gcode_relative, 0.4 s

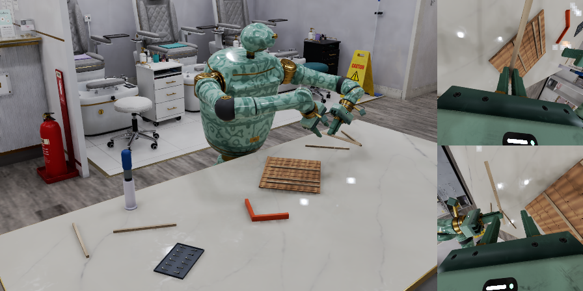R 528 36 206, -1 67 -74, 3 -74 -67, 45. L 483 159 148, 0 -61 -79, -9 -79 61, 8. Base. Camera 1597 -1322 816, -74 56 -38, 61 79 0

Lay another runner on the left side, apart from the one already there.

T1 G91 G1 X2.9 Y14.2 Z-2.9 A1.6 B0.9 C-1.0 S45.1
T2 G91 G1 X-11.1 Y-42.8 Z10.9 A-5.9 B3.3 C3.3 S0.0
